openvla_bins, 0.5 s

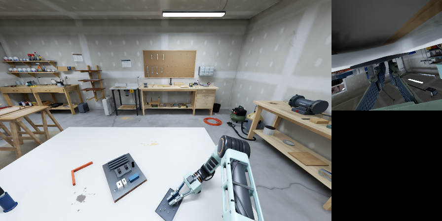R 33 501 616, -84 45 -30, 47 33 -82, 11. Base. Camera 719, 0 -93 -37

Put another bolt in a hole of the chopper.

128 131 129 128 129 129 20 128 128 128
